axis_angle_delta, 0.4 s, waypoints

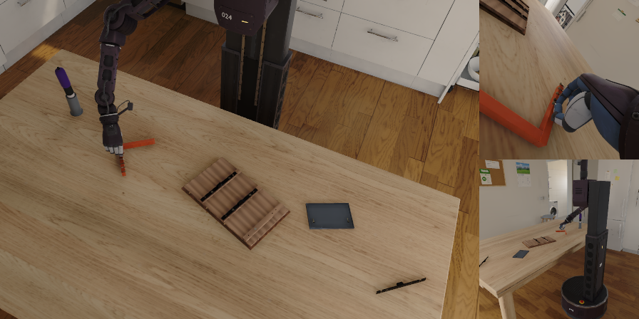R 490 -255 29, 11 11 -99, 75 64 16, 0, tips 15 35 90, 16 45 91, 6 38 53, -8 36 48, -18 35 43. Base. Camera 1193 451 1208, -58 -22 -79, -41 91 6

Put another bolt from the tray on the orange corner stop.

position: 0.1 0.1 -0.2; rotation: -0.50 -0.63 0.59 0.3; thumb: 0.0 0.5 -0.2; index: 0.1 -0.5 -0.3; middle: 0.0 0.0 0.0; ring: 0.0 0.0 0.0; little: 0.0 -0.1 0.1
base: 0.0 0.0 0.0
